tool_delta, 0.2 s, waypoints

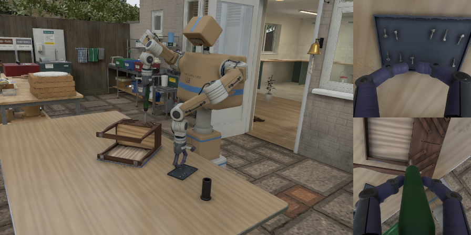R -165 337 1515, -3 100 4, 16 -3 99, 23, tips 0 -19 145, 0 21 146. L 44 633 1275, 5 99 9, -51 10 -86, 9, tips 0 13 129, 0 -13 130. Base. Camera 654, 1 28 96, 100 -4 0

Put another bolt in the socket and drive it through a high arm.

R499500502500500500485t500527487i500459476 L500500500500500500501t500500500i500499500 B500500500
